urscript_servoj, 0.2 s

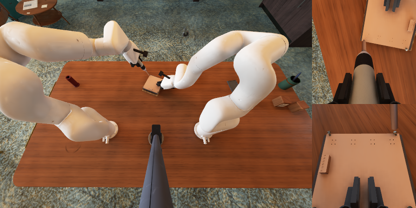R joints 12 12 22 143 130 28 -159, 413 -27 57, 31 71 -64, 92 -40 0, 10. L joints 40 -11 -17 136 16 38 87, 477 123 220, 19 -32 -93, -94 22 -26, 31. Camera -100 0 786, 42 0 -91, 0 -100 0
servoj([0.2088, 0.2113, 0.3910, 2.5038, 2.2645, 0.4924, -2.7783]) # right
rq_move(226) # right
servoj([0.6917, -0.2002, -0.2954, 2.3792, 0.2712, 0.6677, 1.5101]) # left
rq_move(166) # left

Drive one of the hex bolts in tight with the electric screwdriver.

servoj([0.2105, 0.2196, 0.3904, 2.5037, 2.2665, 0.4883, -2.7809]) # right
servoj([0.6916, -0.2025, -0.2962, 2.3792, 0.2722, 0.6687, 1.5085]) # left
rq_move(255) # left
